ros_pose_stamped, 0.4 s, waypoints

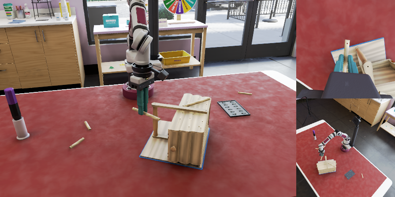R 454 -44 147, -1 -2 -100, -64 76 -1, 11. Camera 1202 -152 570, -88 15 -45, 18 98 -2
pose: {position: {x: 0.4538, y: -0.0440, z: 0.1473}, orientation: {x: 0.343, y: -0.939, z: 0.009, w: 0.009}}
gripper: {position: 0.0106}

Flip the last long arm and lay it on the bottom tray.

pose: {position: {x: 0.5195, y: 0.0693, z: 0.2039}, orientation: {x: 0.198, y: -0.980, z: 0.003, w: -0.017}}
gripper: {position: 0.0002}
